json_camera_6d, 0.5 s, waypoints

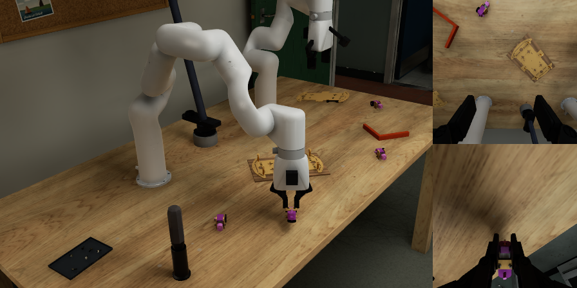R 219 172 1338, 5 94 34, 99 -1 -12, 19. L 360 -288 1606, 5 91 42, -65 35 -68, 89. Camera 815, -6 -90 -44
{"right": {"position": [0.219, 0.172, 1.338], "rotation": [0.108, -0.343, 0.933, 0.993, -0.011, -0.119], "gripper": 0.019}, "left": {"position": [0.360, -0.288, 1.606], "rotation": [0.758, 0.234, -0.609, -0.650, 0.347, -0.676], "gripper": 0.089}}

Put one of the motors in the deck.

{"right": {"position": [0.213, 0.059, 1.371], "rotation": [0.545, -0.514, 0.663, 0.837, 0.383, -0.391], "gripper": 0.000}, "left": {"position": [0.289, -0.264, 1.581], "rotation": [0.948, 0.085, -0.306, -0.317, 0.210, -0.925], "gripper": 0.056}}
